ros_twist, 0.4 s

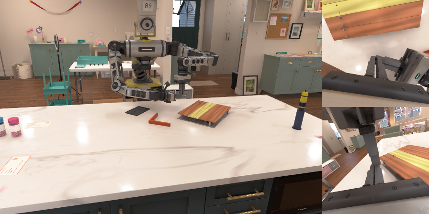R 358 181 99, -37 92 -16, 93 37 0, 2. L 360 193 122, 0 0 -100, 37 -93 0, 6. Base. Camera 1789 -300 559, -91 22 -34, 23 97 2

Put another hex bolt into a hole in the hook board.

right_twist: {linear: {x: 0.001, y: -0.003, z: 0.000}, angular: {x: 0.00, y: 0.00, z: 0.00}}
right_gripper: {position: 0.017}
left_twist: {linear: {x: -0.001, y: -0.001, z: 0.003}, angular: {x: 0.00, y: 0.00, z: 0.00}}
left_gripper: {position: 0.000}
cmd_vel: {linear: {x: 0.000, y: 0.000}, angular: {z: 0.000}}
